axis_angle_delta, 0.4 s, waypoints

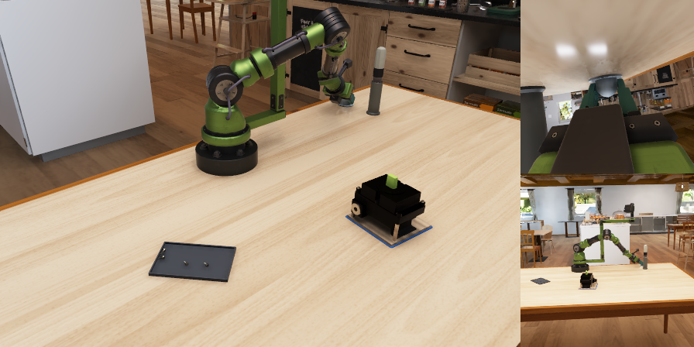R -79 611 23, -23 79 -57, -96 -27 0, 36. Camera 875 -647 553, -66 58 -48, 66 75 0

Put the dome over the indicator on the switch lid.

position: 0.3 -0.3 1.6; rotation: -0.97 -0.18 0.18 0.1; gripper: 3.3
